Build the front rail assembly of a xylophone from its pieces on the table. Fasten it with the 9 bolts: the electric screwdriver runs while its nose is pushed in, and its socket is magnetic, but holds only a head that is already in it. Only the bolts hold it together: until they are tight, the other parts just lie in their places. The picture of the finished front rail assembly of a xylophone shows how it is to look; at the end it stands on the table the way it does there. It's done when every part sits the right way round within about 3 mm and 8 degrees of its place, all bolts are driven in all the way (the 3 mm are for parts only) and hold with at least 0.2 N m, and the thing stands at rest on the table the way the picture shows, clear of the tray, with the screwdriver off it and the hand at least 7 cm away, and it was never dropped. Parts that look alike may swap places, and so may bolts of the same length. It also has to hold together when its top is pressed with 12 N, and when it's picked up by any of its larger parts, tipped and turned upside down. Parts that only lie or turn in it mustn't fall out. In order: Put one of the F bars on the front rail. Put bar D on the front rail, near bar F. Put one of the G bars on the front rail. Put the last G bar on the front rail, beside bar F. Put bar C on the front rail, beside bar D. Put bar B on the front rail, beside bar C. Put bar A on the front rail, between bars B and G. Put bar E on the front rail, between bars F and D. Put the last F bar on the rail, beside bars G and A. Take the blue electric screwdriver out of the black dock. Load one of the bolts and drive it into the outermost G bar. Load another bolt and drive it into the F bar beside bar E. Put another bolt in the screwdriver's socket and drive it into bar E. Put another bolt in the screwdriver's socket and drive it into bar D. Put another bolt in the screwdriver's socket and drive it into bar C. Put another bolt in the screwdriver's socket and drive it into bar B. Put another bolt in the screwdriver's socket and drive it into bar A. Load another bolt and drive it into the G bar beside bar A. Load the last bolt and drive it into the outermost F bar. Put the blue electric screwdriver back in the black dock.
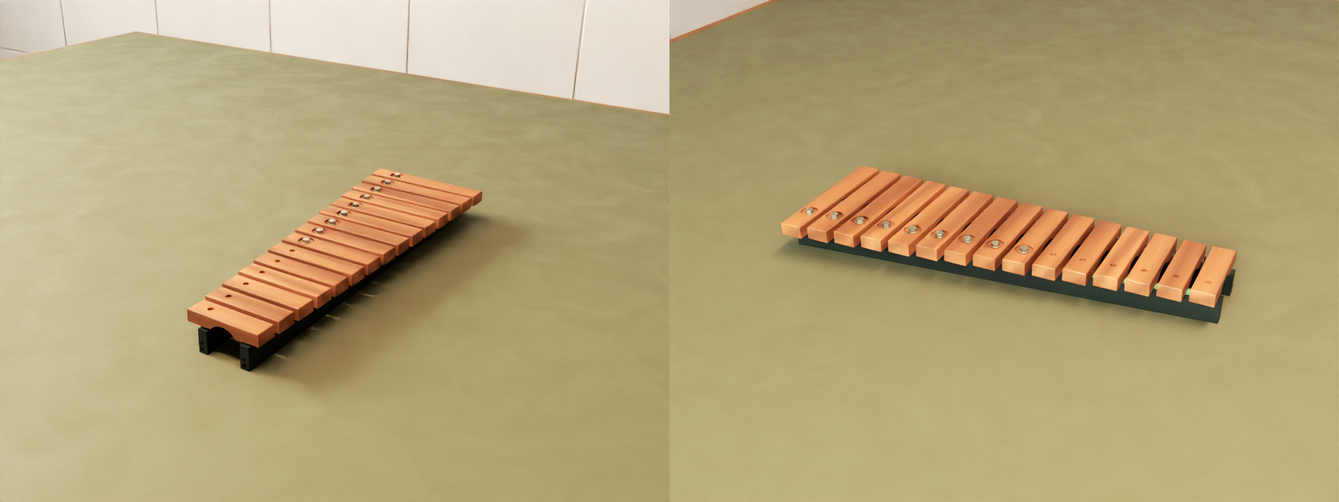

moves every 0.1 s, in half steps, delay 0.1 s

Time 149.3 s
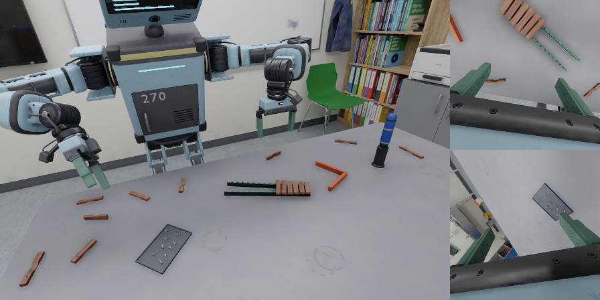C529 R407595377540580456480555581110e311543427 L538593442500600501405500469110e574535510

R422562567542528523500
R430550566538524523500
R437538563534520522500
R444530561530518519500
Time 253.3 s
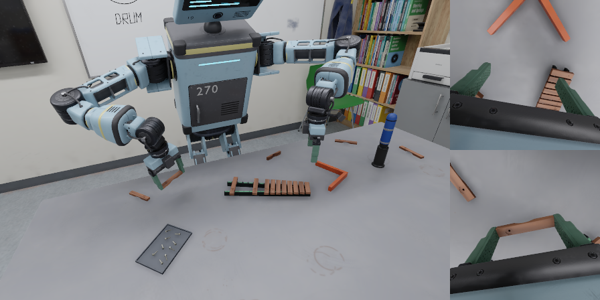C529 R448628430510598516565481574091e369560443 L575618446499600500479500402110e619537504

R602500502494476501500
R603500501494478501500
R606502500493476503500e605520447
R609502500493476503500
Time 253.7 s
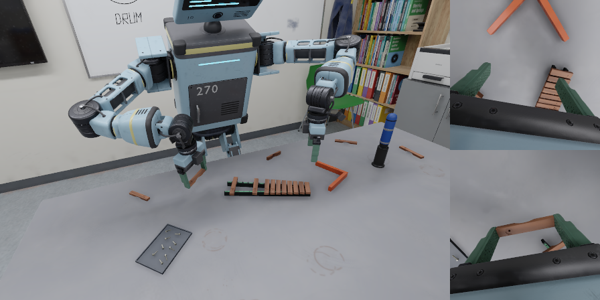C529 R470628430506599513551485585091e390566431 L575618446500600500479500402110e619537504

R609500500490476503500
R607502499490476503500
R608500497489476505500
R606500497489478505500e617496486
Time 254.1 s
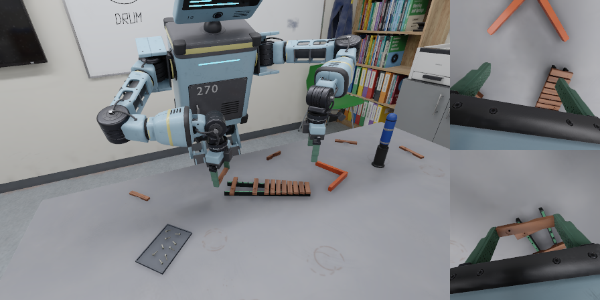C529 R494628430501600507535493594091e416569425 L575618446500600500479500402110e619537504

R596506498488480503500
R582514495489482502500
R558524498492486501500
R537528497494492501500
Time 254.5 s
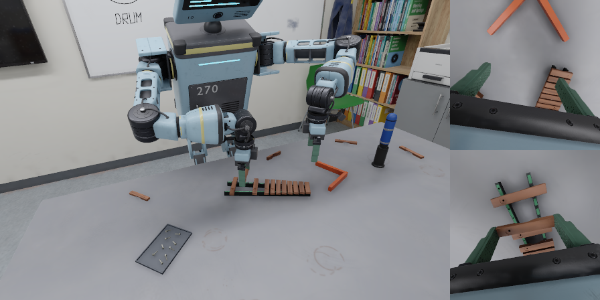C529 R512631429498600500522501598091e436569425 L575618446499600500479500402110e619537504

R516528499
R503520500
R500510500
hold
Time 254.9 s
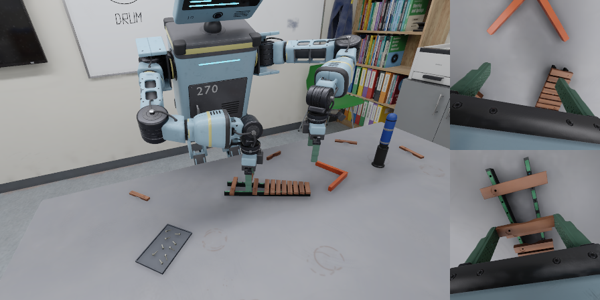C529 R514636429498600499521502598091e438571426 L575618446499600500479500402110e619537504

hold
R500500500
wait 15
R500502500
R500506500
R500514500503500500500
R500518500
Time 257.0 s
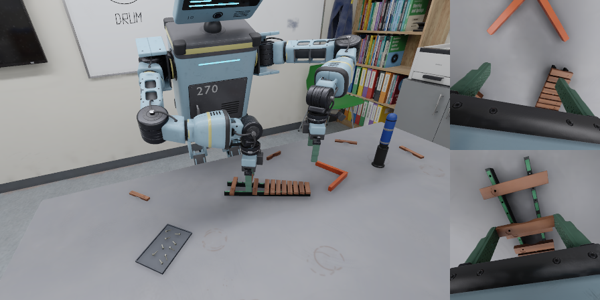C529 R514637429498600499521502598091e438572427 L575618446499600500479500402110e619537504

R500518500
R500516500
R500512500
R500508500
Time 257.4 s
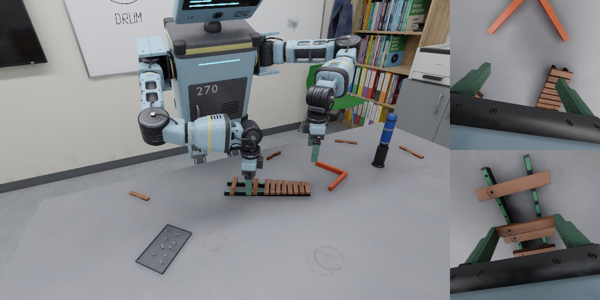C529 R514640429499600500521501598091e439573427 L575618446499600500479500402110e619537504

hold
R500500500500498500514
R500500500500500500509
R500500500500500500500
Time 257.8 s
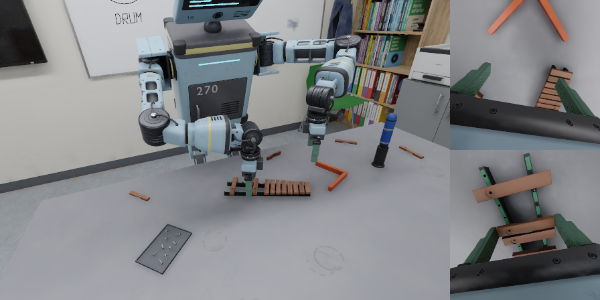C529 R514641429499600500520500598105e439574427 L575618446499600500479500402110e619537504

hold
hold
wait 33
R500496500
R500490500
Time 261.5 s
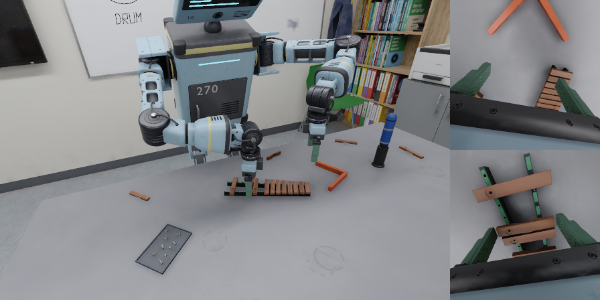C529 R514641429499600500520500598100e439573427 L575618446499600500479500402110e619537504

R499478502
R494466501e494478491
R484458501503496500500
R470456501505490496500
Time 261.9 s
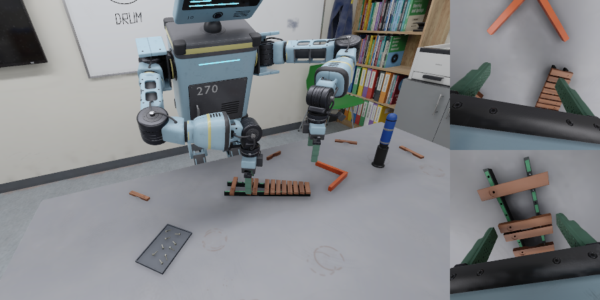C529 R513635429499600500520500598100e437570426 L575618446499600500479500402110e619537504

R447458501509484494505
R423458504511478491500
R408460505511474488500
R400464505511472488500
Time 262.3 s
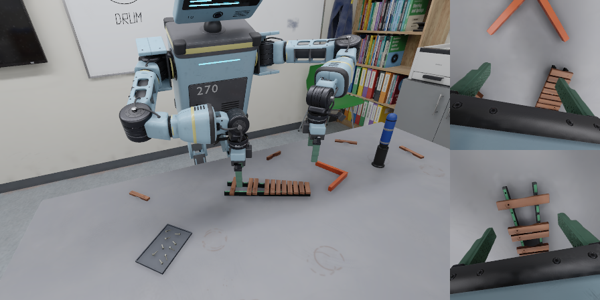C529 R500626429504600507506493600105e417566424 L575618446499600500479500402110e619537504

R399472503508470489500e383476514
R398482505504470491500
R397490502501472491500
R398496501499472492500
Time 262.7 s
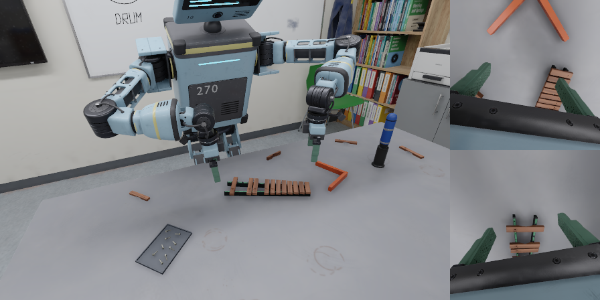C529 R478620430510599513483489598105e392561429 L575618446499600500479500402110e619537504

R397498502495470494504
R396500504494468495500
R394502503492468497500
R394504500491466499500
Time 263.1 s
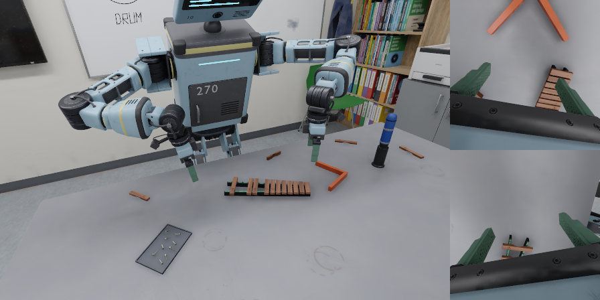C529 R455620430512599512461494592109e371556441 L575618446499600500479500402110e619537504

R394506500492464501500
R396510501490462503500
R396516501489460505500
R393522501490458507500
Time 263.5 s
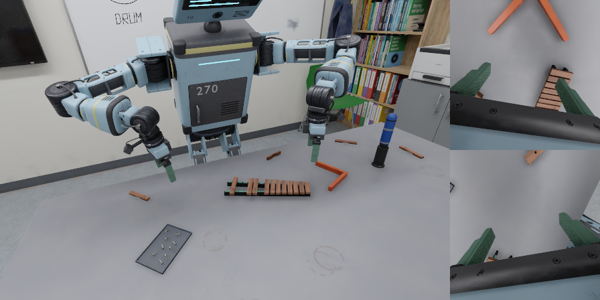C529 R432622430509599507437500578109e356550457 L575618446499600500479500402110e619537504

R398528501490458510500
R413532501490462510500
R434534499493470507500
R452538498496478505500
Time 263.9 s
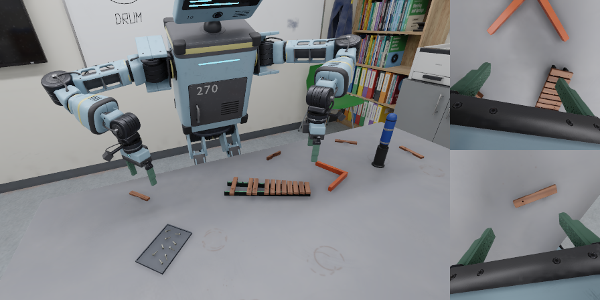C529 R412628431502600502417500556109e349545468 L575618446499600500479500402110e619537504

R472536497498488503500
R488526499
R499516502499498502500
hold
